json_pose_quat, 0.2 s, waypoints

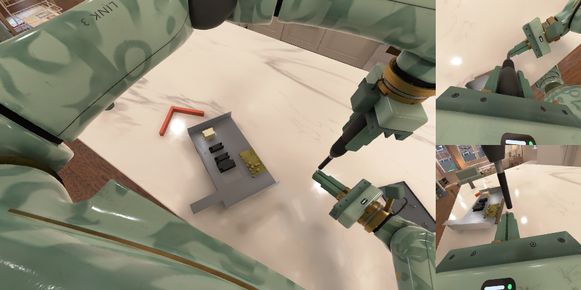R 435 -102 113, 43 87 -23, 90 -44 0, 2. L 447 -94 277, 0 1 -100, -96 -29 0, 34. Base. Head 28 58. Camera 127 32 600, 47 25 -85, 47 -88 0
{"right": {"position": [0.435, -0.102, 0.113], "rotation": [0.326, -0.666, -0.415, -0.527], "gripper": 0.002}, "left": {"position": [0.447, -0.094, 0.277], "rotation": [0.004, -0.803, 0.595, 0.002], "gripper": 0.034}, "base": [0.000, 0.000, 0.000], "head": [0.490, 1.011]}

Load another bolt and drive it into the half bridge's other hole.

{"right": {"gripper": 0.000}, "left": {"position": [0.444, -0.093, 0.277], "gripper": 0.025}, "head": [0.489, 1.011]}
